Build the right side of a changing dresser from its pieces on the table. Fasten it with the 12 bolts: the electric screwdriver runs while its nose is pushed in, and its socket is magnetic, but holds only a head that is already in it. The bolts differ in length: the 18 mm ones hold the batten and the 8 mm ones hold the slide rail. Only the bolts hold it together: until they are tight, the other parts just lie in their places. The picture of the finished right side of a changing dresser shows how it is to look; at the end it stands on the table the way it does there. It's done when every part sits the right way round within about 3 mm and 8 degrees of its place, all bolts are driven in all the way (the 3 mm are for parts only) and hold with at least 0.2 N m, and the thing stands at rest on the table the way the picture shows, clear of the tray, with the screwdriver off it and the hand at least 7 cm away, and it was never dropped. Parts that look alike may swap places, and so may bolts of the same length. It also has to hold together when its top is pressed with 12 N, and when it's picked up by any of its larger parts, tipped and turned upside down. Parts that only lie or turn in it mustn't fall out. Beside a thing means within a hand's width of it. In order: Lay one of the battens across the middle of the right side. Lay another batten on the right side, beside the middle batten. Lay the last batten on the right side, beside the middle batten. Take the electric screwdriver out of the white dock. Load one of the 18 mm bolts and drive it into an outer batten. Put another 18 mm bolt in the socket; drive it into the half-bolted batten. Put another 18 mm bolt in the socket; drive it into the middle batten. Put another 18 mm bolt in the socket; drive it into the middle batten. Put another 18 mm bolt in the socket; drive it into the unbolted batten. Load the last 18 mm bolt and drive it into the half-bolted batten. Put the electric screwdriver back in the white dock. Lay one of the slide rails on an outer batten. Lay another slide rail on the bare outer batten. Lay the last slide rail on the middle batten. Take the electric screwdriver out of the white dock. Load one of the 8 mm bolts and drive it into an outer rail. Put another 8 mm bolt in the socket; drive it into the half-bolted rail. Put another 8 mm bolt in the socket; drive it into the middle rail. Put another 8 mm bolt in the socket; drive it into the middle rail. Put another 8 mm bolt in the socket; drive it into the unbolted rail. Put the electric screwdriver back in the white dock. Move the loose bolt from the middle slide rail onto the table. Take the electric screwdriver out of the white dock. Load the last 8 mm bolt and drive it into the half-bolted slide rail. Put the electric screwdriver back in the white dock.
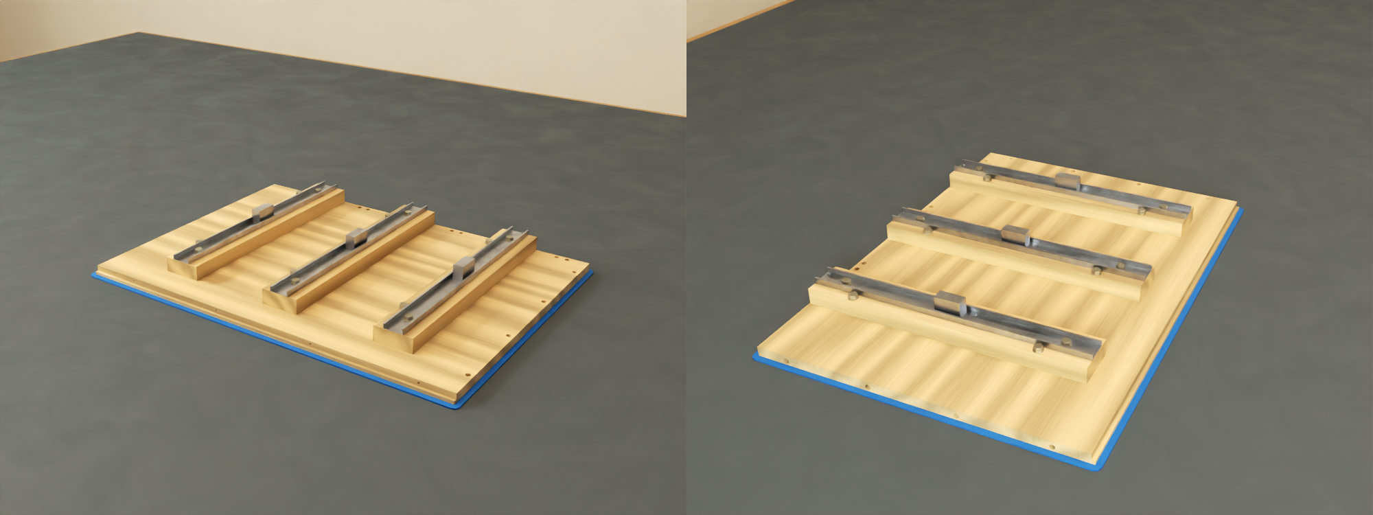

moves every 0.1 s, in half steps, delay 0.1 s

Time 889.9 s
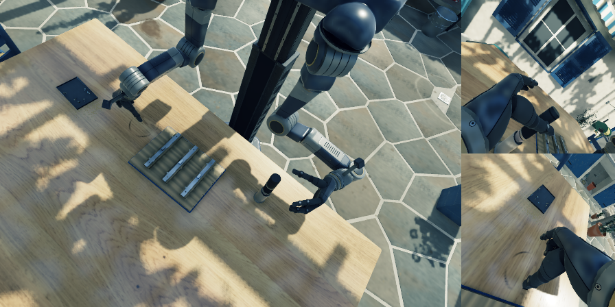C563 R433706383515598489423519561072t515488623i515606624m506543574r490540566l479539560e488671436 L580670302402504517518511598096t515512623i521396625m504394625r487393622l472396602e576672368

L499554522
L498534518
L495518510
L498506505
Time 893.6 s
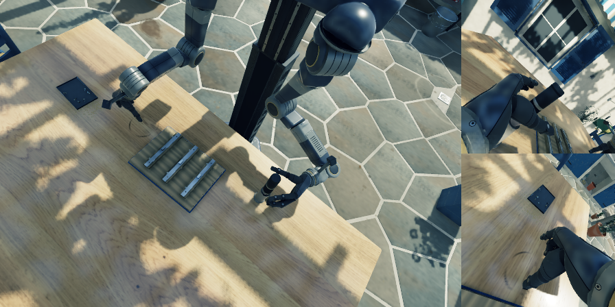C563 R433706383515598489423519561072t515488623i515606624m506543574r490540566l479539560e488671436 L564682309402504518519510598096t515512623i521396625m504394625r487393622l472396602e576670385

L453502511
L459502511
L467502508
L477500506
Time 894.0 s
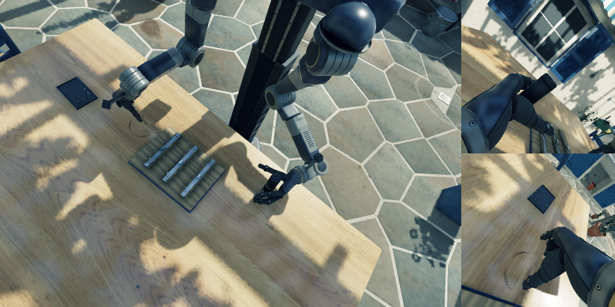C563 R433706383515598489423519561072t515488623i515606624m506543574r490540566l479539560e488671436 L554683311402504518518510598096t515512623i521396625m504394625r487393622l472396602e575668393

L485500505
L492500503
hold
hold
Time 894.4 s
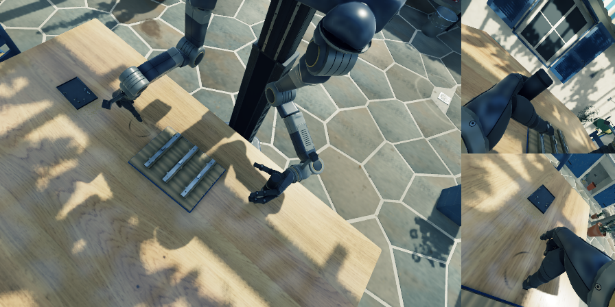C563 R433706383515598489423519561072t515488623i515606624m506543574r490540566l479539560e488671436 L551683312402504518518510598096t515512623i521396625m504394625r487393622l472396602e575667395

L501500502
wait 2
Lt501498501i500505501m500501500
Lt507480504i500535500m500521499r500510501l500502501
Lt513454500i499561477m501555480r501542495l502523507
Lt514434485i499555446m501562454r502565468l505555497
Lt510444477i498525443m500541443r502556445l507565468
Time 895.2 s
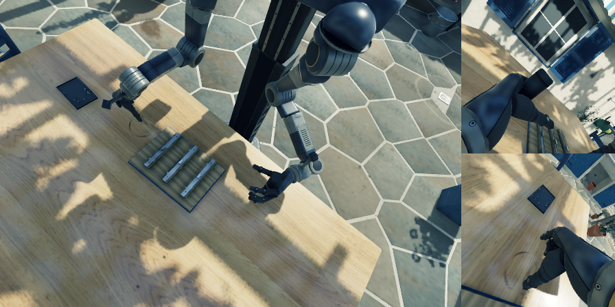C563 R433706383515598489423519561072t515488623i515606624m506543574r490540566l479539560e488671436 L551683312402504518518510598051t522493628i522434624m505420623r488409623l472402605e575667396

Lt506471480i500501465m500514463r502526445l505540449
Lt504491491i501497487r501505471l500512458
Lt502495495i501497489m500499489r500499487l499498479
Lt501493494i501495489m501499489r500498487l499495480
